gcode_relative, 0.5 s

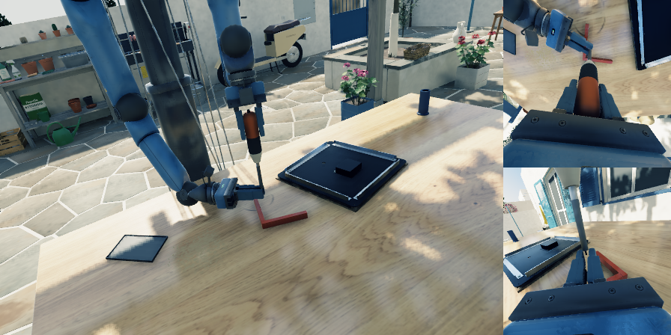R 496 37 836, 64 77 0, 77 -64 0, 10. L 508 41 1026, 22 -9 -97, 38 92 0, 38. Base. Camera 1183 -272 1342, -80 35 -49, 47 87 -16

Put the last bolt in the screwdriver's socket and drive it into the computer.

T1 G91 G1 X-16.7 Y-20.1 Z-0.3 A0.1 B0.1 C0.2 S8.9
T2 G91 G1 X-6.9 Y68.2 Z2.8 A0.0 B0.1 C8.9 S29.4
